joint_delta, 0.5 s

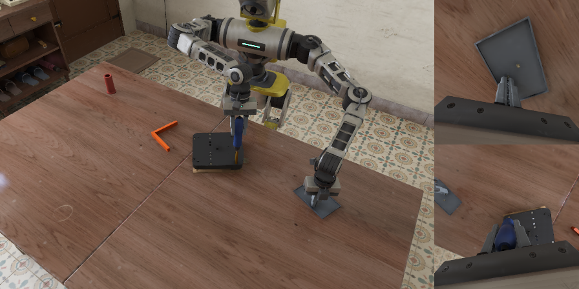R joints 108 -1 -101 76 -80 74 -130, 478 95 971, 23 11 -97, 45 -90 0, 30. L joints 74 53 -88 62 -94 76 -149, 517 418 775, 0 0 -100, -36 93 0, 2. Torso joints 354. Base. Camera 1298 362 1748, -66 -28 -70, -40 92 1

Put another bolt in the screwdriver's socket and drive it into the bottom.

R493498495498496495500470 L520563536652544529684499 B500500500
